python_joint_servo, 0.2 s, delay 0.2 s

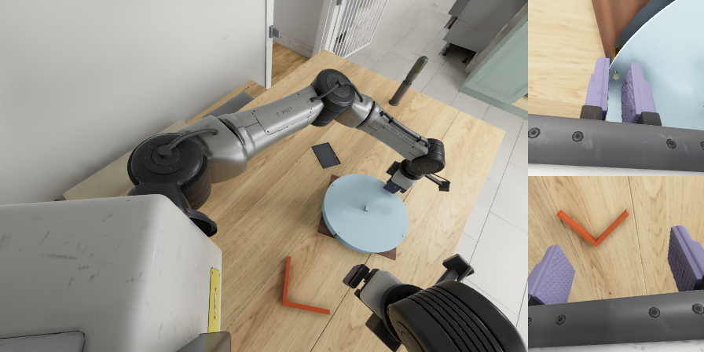R joints 83 14 -78 123 81 -98 67, 362 38 274, 13 11 -98, 64 -77 0, 94. L joints 81 40 -105 65 93 -68 -19, 629 345 67, 0 -1 -100, -71 -71 0, 16. Torso joints 555. Base. Camera 165 66 687, 4 49 -87, 100 -8 0
right.servo_j([1.457, 0.241, -1.369, 2.141, 1.406, -1.708, 1.163])
right.gripper.move(0.094)
left.servo_j([1.422, 0.693, -1.840, 1.142, 1.619, -1.192, -0.333])
left.gripper.move(0.016)
torso.move(0.555)
base.move(0.000, 0.000, 0.000)

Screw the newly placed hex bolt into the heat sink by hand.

right.servo_j([1.465, 0.239, -1.360, 2.140, 1.418, -1.713, 1.164])
left.servo_j([1.453, 0.697, -1.883, 1.160, 1.642, -1.176, 0.500])
torso.move(0.550)
